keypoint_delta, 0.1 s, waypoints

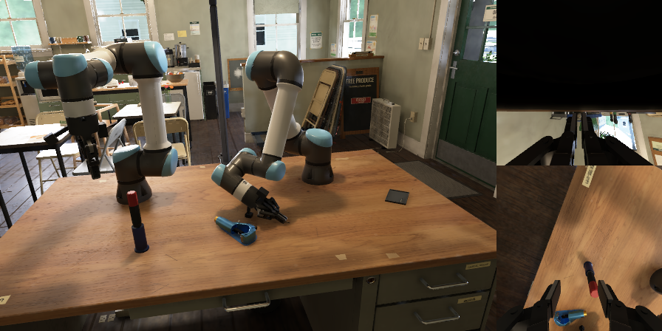R -441 329 866, 0 100 -1, -53 0 85, 54. L 89 637 1092, 79 50 -36, 41 0 91, 6. Camera 659, -2 37 93, 100 4 0

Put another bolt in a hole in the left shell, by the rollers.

R500500500500500500500499500 L501491499496503494500503504
